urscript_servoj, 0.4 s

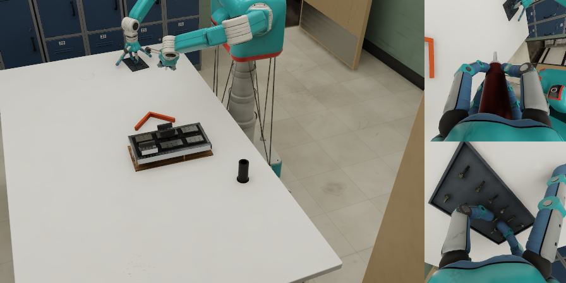R joints 70 49 -95 74 -89 59 -65, 516 -307 4, 0 0 -100, 25 -97 0, 12, tips 0 -13 112, 96 0 108, 0 13 112, -96 0 108. L joints 95 77 -106 108 -27 45 -55, 426 202 253, -6 -72 -69, 39 -65 65, 27, tips 0 21 123, 21 0 123, 0 -19 122, -19 0 122. Torso joints 456. Base. Camera 754 2011 1233, -22 -76 -61, -96 28 1
servoj([1.2251, 0.8516, -1.6532, 1.2832, -1.5581, 1.0213, -1.1395]) # right
rq_move(230) # right
set_thumb([0.000, -0.013, 0.112]) # right
set_index([0.096, 0.000, 0.108]) # right
set_middle([0.000, 0.013, 0.112]) # right
set_ring([-0.096, 0.000, 0.108]) # right
servoj([1.6653, 1.3494, -1.8421, 1.8821, -0.4788, 0.7924, -0.9655]) # left
rq_move(201) # left
set_thumb([0.000, 0.021, 0.123]) # left
set_index([0.021, 0.000, 0.123]) # left
set_middle([0.000, -0.019, 0.122]) # left
set_ring([-0.019, 0.000, 0.122]) # left
set_torso([0.456])
set_base([0.000, 0.000, 0.0000])

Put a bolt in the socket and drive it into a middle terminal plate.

servoj([1.2541, 0.8852, -1.6463, 1.3325, -1.5520, 1.0482, -1.1226]) # right
rq_move(229) # right
set_middle([0.000, 0.014, 0.112]) # right
servoj([1.6669, 1.3507, -1.8421, 1.8827, -0.4789, 0.7936, -0.9646]) # left
rq_move(232) # left
set_thumb([0.002, -0.009, 0.103]) # left
set_index([-0.019, 0.008, 0.089]) # left
set_middle([0.011, 0.010, 0.103]) # left
set_ring([0.011, 0.011, 0.101]) # left
